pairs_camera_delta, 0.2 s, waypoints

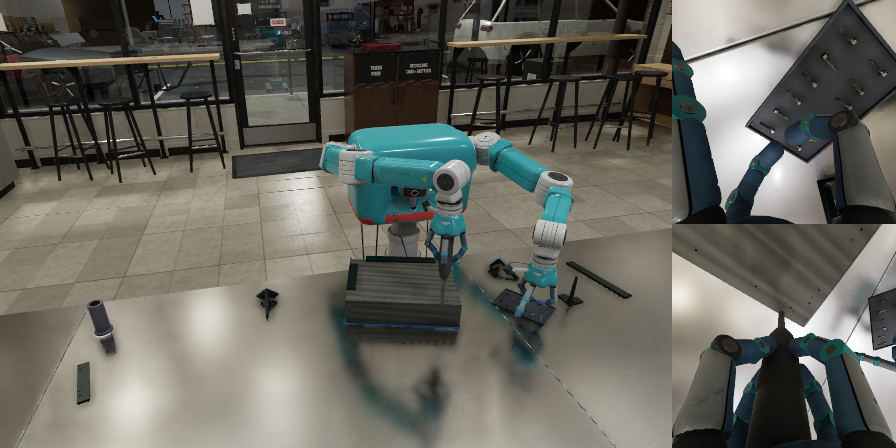R 277 82 1102, 5 89 46, 95 11 -31, 24, tips 0 -18 122, 15 0 123, 0 20 122, -23 0 122. L 549 217 1202, 3 89 45, -65 -32 69, 7, tips 0 10 111, 94 0 111, 0 -10 111, -96 0 109. Base. Camera 793, -3 -89 -45

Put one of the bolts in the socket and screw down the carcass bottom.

R: position x=+0 y=+4 z=+2 rotation rx=+0.3 ry=-0.1 rz=+0.1 grip=-15 thumb thumb_x=-2 thumb_y=+23 thumb_z=-14 index index_x=-17 index_y=+5 index_z=-9 middle middle_x=-9 middle_y=-36 middle_z=-26 ring ring_x=+38 ring_y=+6 ring_z=-30 | L: position x=+0 y=+0 z=+0 grip=+1 thumb thumb_x=+0 thumb_y=+0 thumb_z=+1 index index_x=+3 index_y=+0 index_z=-3 middle middle_x=+0 middle_y=+0 middle_z=+0 ring ring_x=-1 ring_y=+0 ring_z=+0 | base forward=+0 left=+0 turn_left=+0.0
